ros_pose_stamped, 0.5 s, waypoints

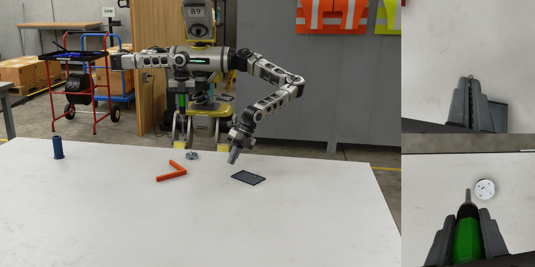R 364 -12 225, 0 0 -100, -21 98 0, 27. L 503 225 48, 29 -36 -88, -59 66 -47, 2. Base. Camera 2005 431 697, -92 -20 -33, -21 98 -1
right_pose: {position: {x: 0.3636, y: -0.0124, z: 0.2254}, orientation: {x: -0.104, y: 0.995, z: -0.002, w: 0.002}}
right_gripper: {position: 0.0270}
left_pose: {position: {x: 0.5025, y: 0.2254, z: 0.0484}, orientation: {x: -0.343, y: 0.908, z: -0.228, w: 0.076}}
left_gripper: {position: 0.0018}
base: {forward: 0.0000, left: 0.0000, turn_left: 0.000}

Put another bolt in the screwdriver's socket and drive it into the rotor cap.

right_pose: {position: {x: 0.3640, y: -0.0122, z: 0.2257}, orientation: {x: -0.102, y: 0.995, z: -0.002, w: 0.002}}
right_gripper: {position: 0.0002}
left_pose: {position: {x: 0.4458, y: 0.1643, z: 0.0506}, orientation: {x: -0.532, y: 0.773, z: -0.339, w: -0.070}}
left_gripper: {position: 0.0028}
base: {forward: 0.0001, left: 0.0000, turn_left: 0.000}
